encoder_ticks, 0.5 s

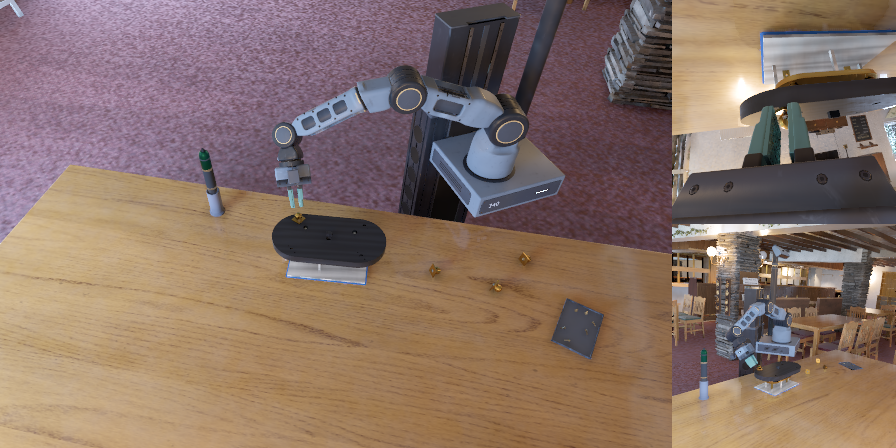R joints 105 62 56 41 72 70, 22 -606 127, 63 -9 -77, 19 98 3, 12. Torso joints 480. Base. Camera 969 -854 1088, -63 25 -73, 35 94 1
3240,2756,2681,2519,2871,2847,12,480,0,0,2048

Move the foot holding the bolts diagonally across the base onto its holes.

3149,2703,2655,2269,2880,3036,28,480,0,0,2048
